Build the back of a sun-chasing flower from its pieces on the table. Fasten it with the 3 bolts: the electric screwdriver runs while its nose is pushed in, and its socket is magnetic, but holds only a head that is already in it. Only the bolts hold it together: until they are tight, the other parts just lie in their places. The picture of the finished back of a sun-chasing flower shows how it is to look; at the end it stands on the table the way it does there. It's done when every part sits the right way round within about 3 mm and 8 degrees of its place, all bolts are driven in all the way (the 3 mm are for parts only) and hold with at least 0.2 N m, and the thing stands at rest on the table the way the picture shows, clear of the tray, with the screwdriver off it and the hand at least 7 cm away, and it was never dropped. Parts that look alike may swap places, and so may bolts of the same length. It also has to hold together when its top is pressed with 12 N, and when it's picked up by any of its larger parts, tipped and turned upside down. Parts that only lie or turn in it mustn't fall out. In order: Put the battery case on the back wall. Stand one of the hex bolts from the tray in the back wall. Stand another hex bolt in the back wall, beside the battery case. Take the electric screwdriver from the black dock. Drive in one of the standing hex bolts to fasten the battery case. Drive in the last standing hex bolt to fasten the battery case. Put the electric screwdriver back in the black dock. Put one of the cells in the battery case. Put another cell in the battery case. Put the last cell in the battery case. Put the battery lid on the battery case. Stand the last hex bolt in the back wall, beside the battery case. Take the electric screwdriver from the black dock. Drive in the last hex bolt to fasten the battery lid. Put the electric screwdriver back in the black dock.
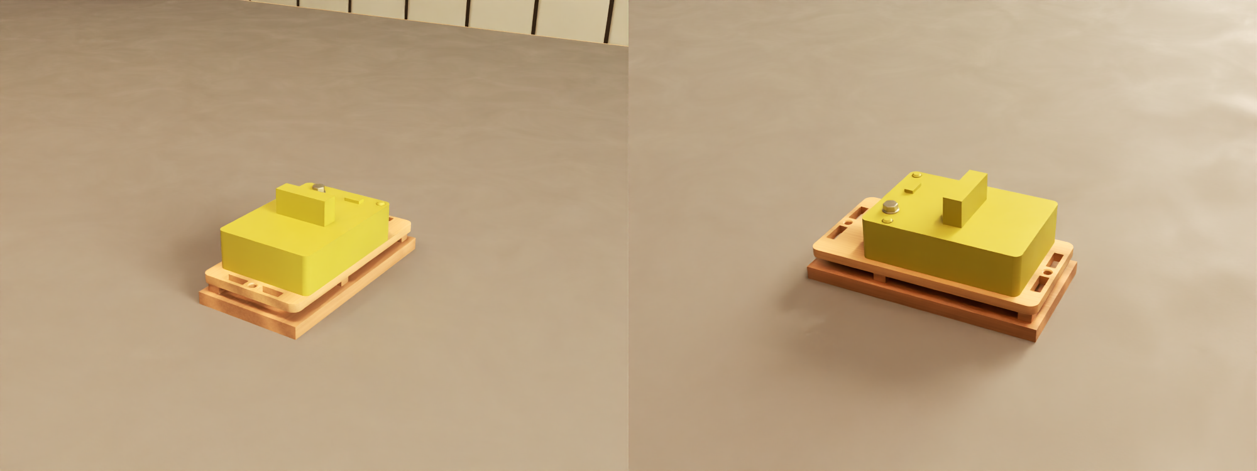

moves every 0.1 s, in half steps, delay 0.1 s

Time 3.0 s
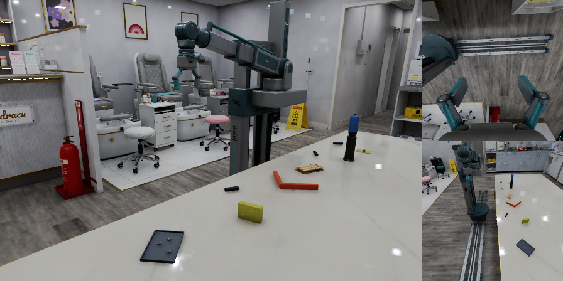C515 R475523542499600500427499432096e492472561

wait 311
B500498500
B500494500
B500488500
B500482500
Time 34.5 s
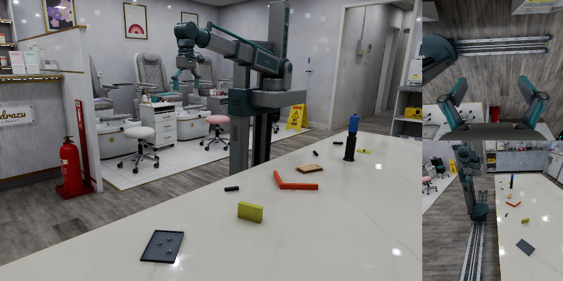C515 R474523541499600500427499432096e491472560

B500476500
B500471500
B500466500
B500461500
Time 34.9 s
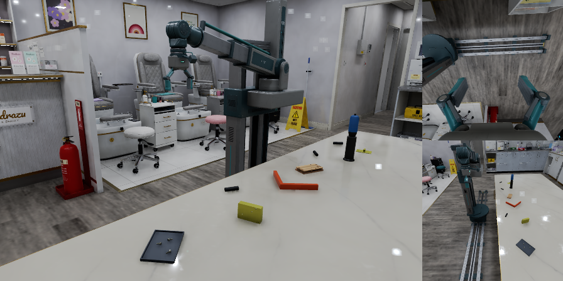C515 R466523534499600500427499432096e484472554

B501456500
B501451500
B500447500
B500443500
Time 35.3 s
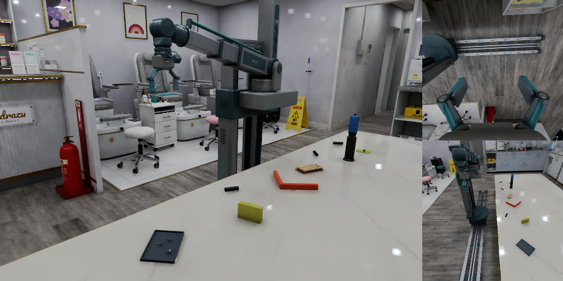C515 R450523518499600500427499432096e466472537

B500440500
B500436500
B500433500
B500431499
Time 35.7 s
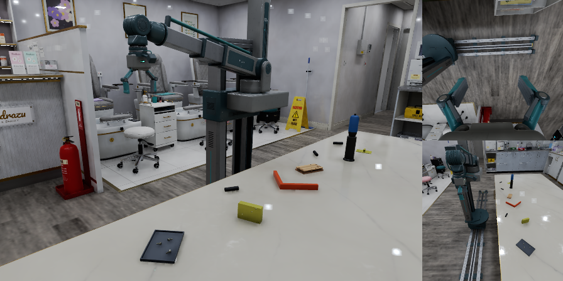C515 R433523502499600500427499432096e452472523

B501429499
B501427500
B500425500
B500425500
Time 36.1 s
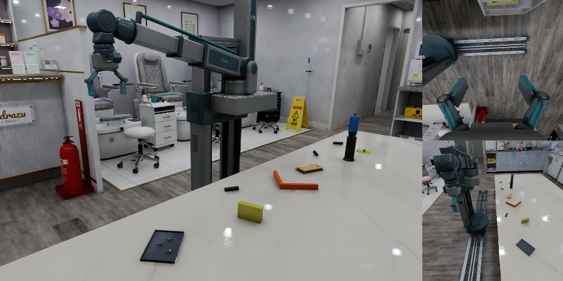C515 R407523478499600500427499432096e424472497

B501425500
B501425500
B500425500
B500426500
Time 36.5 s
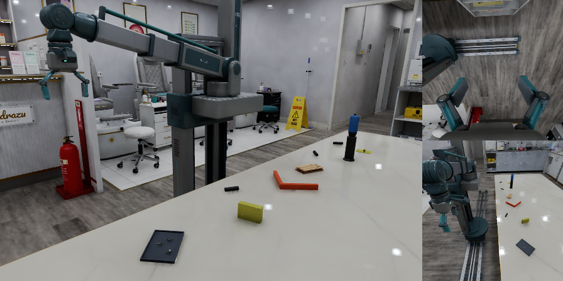C515 R384523456499600500427499432096e400472475

B501428500
B501430500
B500432500
B500434500
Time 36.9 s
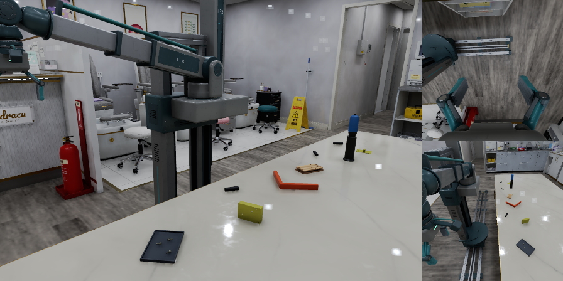C515 R362523435499600500427499432096e379472454

B500437500
B500441500
B501445499
B501449499
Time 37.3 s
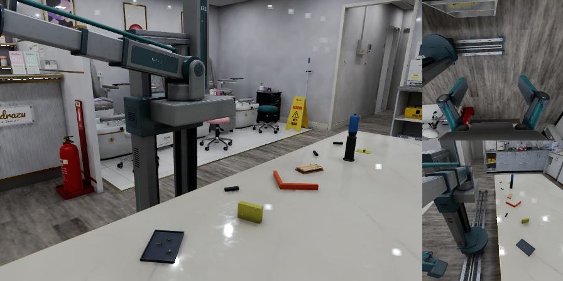C515 R345523419500600500427499432096e364472440

B500454500
B500459500
B500463500
B500468500
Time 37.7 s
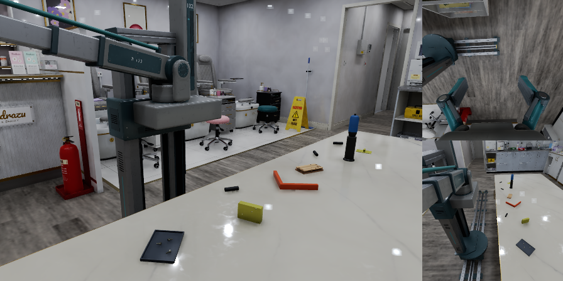C515 R330523405499600500427499432096e346472424

B500474500
B500479500
B501485500
B500491500
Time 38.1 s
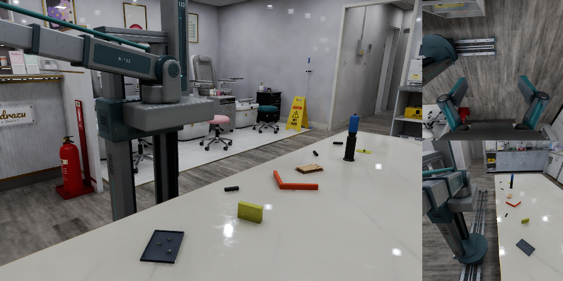C515 R323523398500600500427500432096e340472417

hold
hold
hold
hold
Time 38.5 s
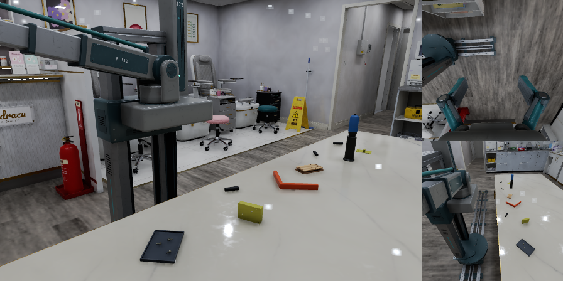C515 R322523398499600500427499432096e339472417

hold
hold
hold
hold
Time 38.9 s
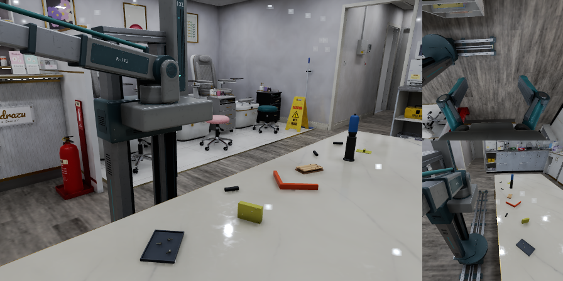C515 R322523398499600500427499432096e339472417

hold
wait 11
R507502501
R517504501500504500500
R542512502498508499500
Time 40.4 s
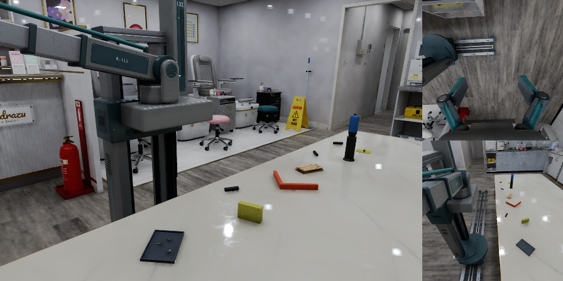C515 R323524398499600500427499432096e340472417

R568520501497512498500
R596528502497516498500
R616532503497520498500
R630536504495522496500
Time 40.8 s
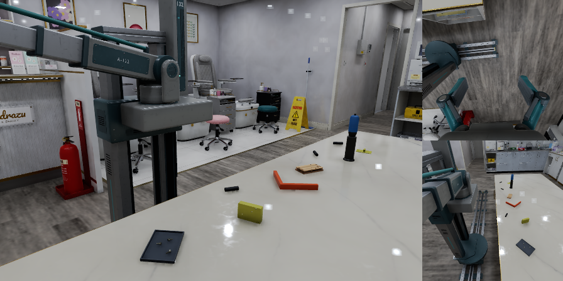C515 R333527398500600498422499437096e347474418

R639538506495524496500
R643540507495524496500
R642540508495526496500
R642540508494526495500
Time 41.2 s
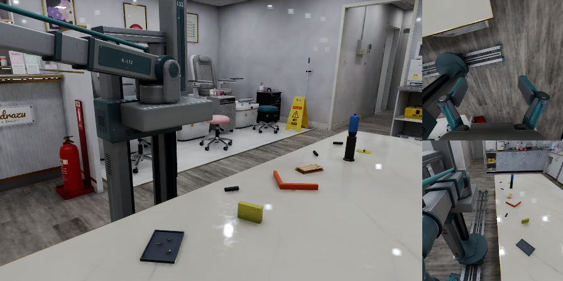C515 R357533399502600496414499449096e370481422

R640540507494526495500
R640538507494524495500
R642536508495524496500
R641534510494524498500
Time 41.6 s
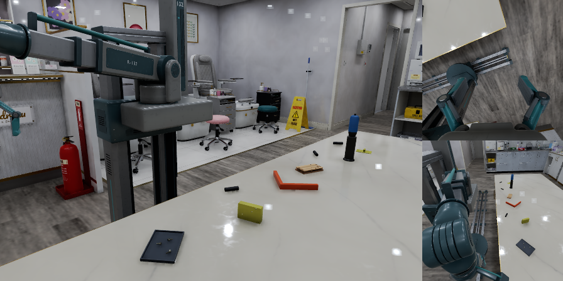C515 R379540400503600492408499461096e389486427

R641536510494526498500
R641538510494526498500
R643538509492524497500
R642538508492524497500
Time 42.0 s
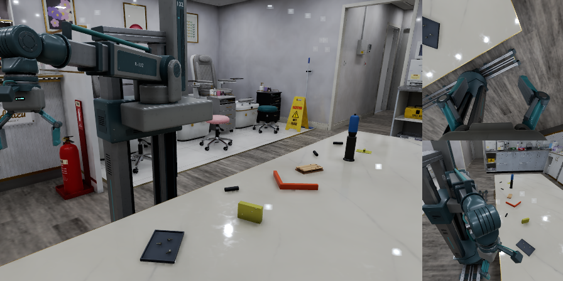C515 R399545401502599489404499473096e404490430

R642538508492524497500
R642538508494526498500
R643540507494524498500
R643540507494524498500
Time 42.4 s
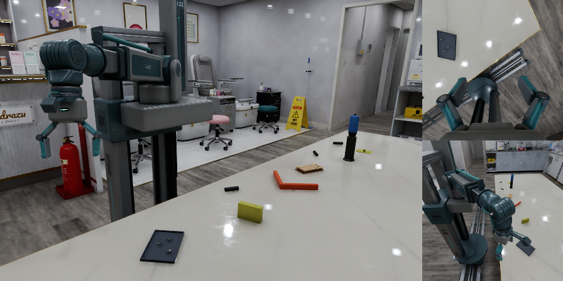C515 R421551402501599485401499486096e423496435

R645540508494524498500
R643540507494526498500
R643538507493526499500
R643538507493524499500
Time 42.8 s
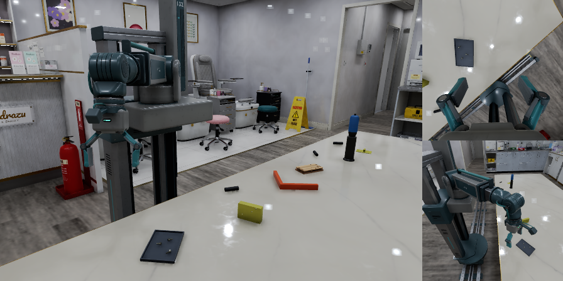C515 R444557403499598482400499500096e442501438

R643538507493524499500
R642540505494524498500
R640542507494524498500
R642542508494524498500
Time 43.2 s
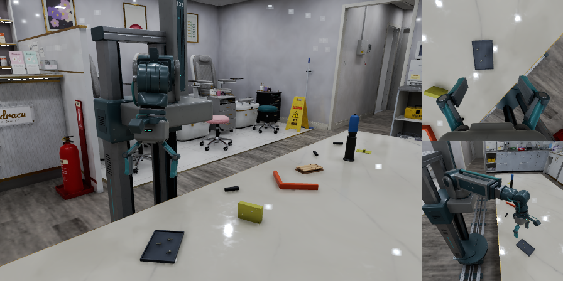C515 R466563404496598479401499513096e461506440

R642542508493524499500
R641540513489524501500
R637542520485524503500
R635542533474524507500
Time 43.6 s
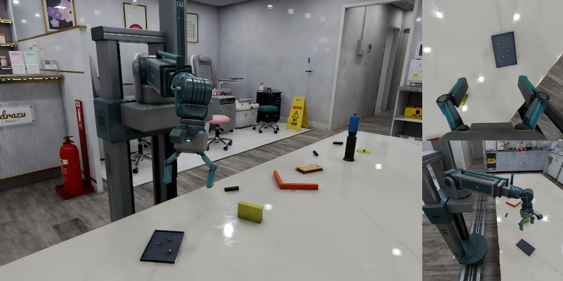C515 R488570405493597475404499527096e481512442

R630544545466524511500
R626542557458522515500
R623544564451522517500
R613544564451520520500
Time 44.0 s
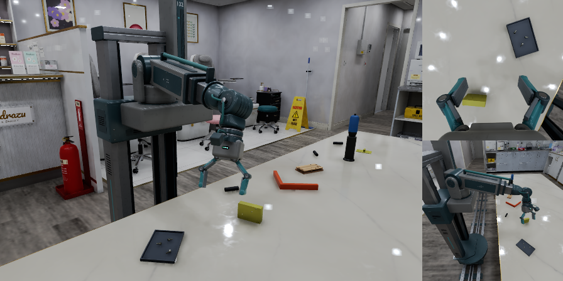C515 R511577413480588457409499540096e507523457

R602544558455518518500
R579542545465514515500
R556538532474510510500
R533532519484506508500
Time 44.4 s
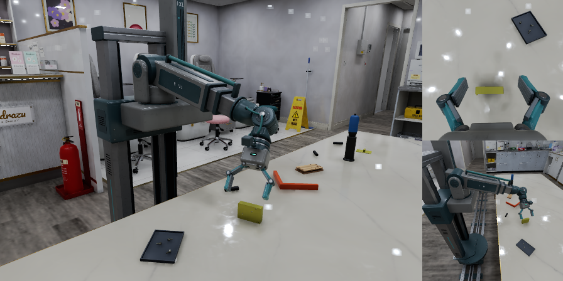C515 R525584421468575442412500548096e525535470

R517526511
hold
R502510501
hold
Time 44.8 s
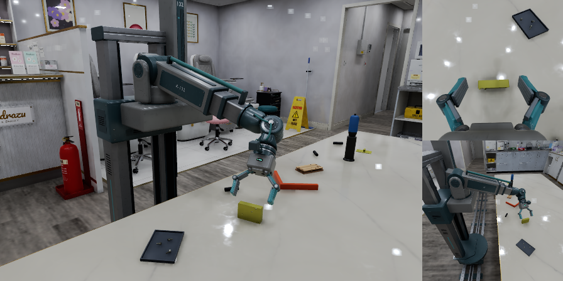C515 R527587423466572440413500549096e528539471

hold
R500502500
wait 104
R500502503500500500490
R502504504
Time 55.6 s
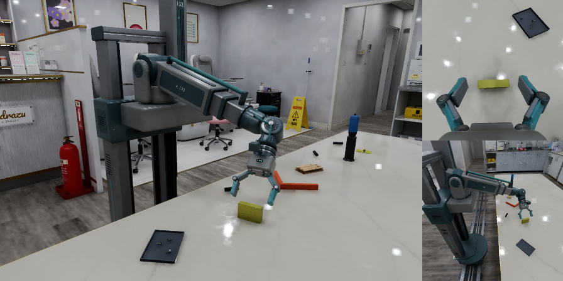C515 R527588423466572440413500549096e528539471

R503510510500498500500
R506518512
R504526514500496500500
R504532514
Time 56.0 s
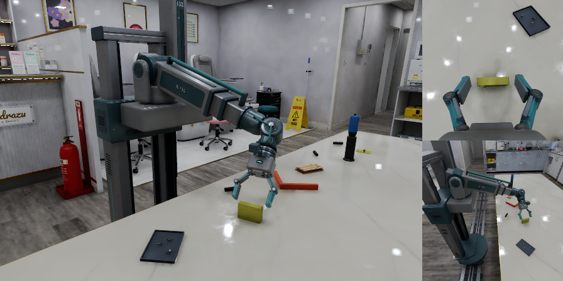C515 R527590424466572440413500549086e528540472

R503534510
R503530505
R503522502
R502514501
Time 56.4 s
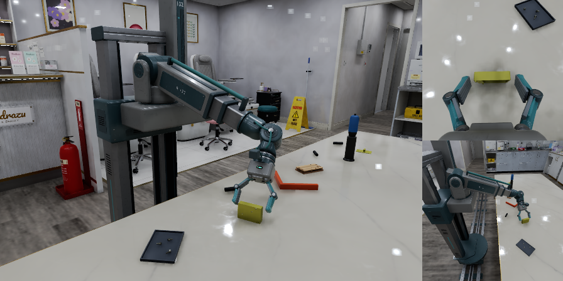C515 R528594425467572439412500548086e528544474

R500508500
R500504500
hold
hold
